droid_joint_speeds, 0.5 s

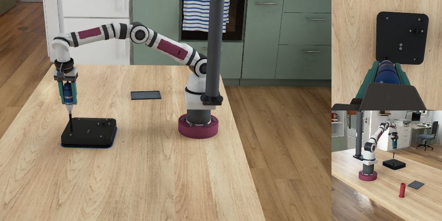R joints -19 54 45 -40 102 82, 510 134 186, -2 -15 -99, -100 8 0, 34. Camera 144 1802 893, 0 -91 -41, -100 0 1

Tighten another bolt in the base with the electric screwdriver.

[-0.01, 0.05, -0.04, 0.01, -0.01, 0.02, 1.00]
